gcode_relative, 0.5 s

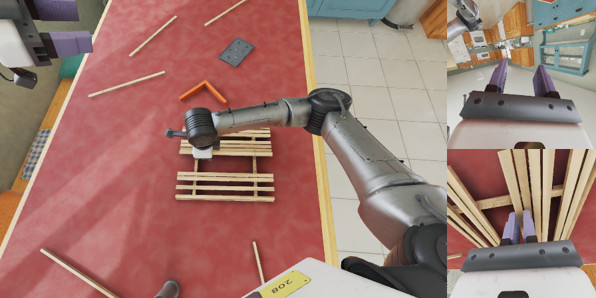R 436 -71 40, 0 1 -100, 88 -47 0, 11. L 580 57 421, 12 -92 -38, 96 1 30, 50. Base. Head -26 69. Camera 210 -25 638, 32 -16 -93, -44 -90 0

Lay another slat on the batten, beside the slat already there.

T1 G91 G1 X-0.1 Y0.0 Z-1.8 A0.0 B0.0 C0.0 S25.6
